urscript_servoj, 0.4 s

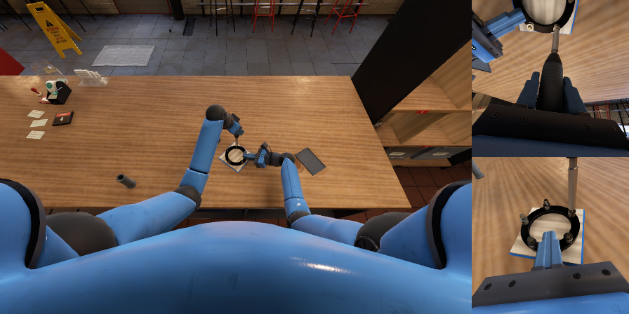R joints 3 6 70 67 -68 85, 526 -52 37, 33 83 -44, 93 -36 1, 0. L joints -18 21 92 15 -86 -27, 603 -10 174, 35 -37 -86, 73 68 0, 38. Torso joints 699. Base. Head 0 62. Camera 93 0 846, 47 0 -88, 0 -100 0
servoj([0.0595, 0.1071, 1.2261, 1.1631, -1.1903, 1.4828]) # right
rq_move(255) # right
servoj([-0.3088, 0.3605, 1.6063, 0.2556, -1.4977, -0.4735]) # left
rq_move(151) # left
set_torso([0.699])
set_base([0.000, 0.000, 0.0000])
set_head([0.0007, 1.0831])

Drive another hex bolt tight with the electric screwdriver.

servoj([0.0562, 0.1113, 1.2128, 1.1535, -1.1863, 1.4841]) # right
servoj([-0.3074, 0.3643, 1.5839, 0.2579, -1.4882, -0.4770]) # left
rq_move(186) # left
set_base([0.000, 0.000, -0.0001])
set_head([0.0018, 1.0848])
